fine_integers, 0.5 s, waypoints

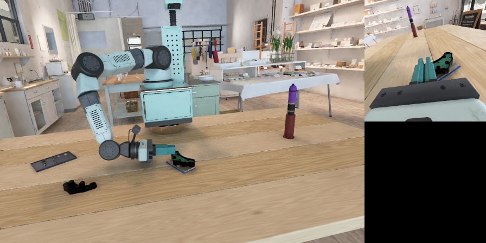R 391 -35 50, 5 99 -11, 100 -5 0, 7. Camera 1149 -133 392, -94 18 -29, 20 98 -6
39068,-3498,4953,-13287,-12604,-11931,673

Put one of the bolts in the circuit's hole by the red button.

39064,-3372,4806,-13325,-12609,-11935,410
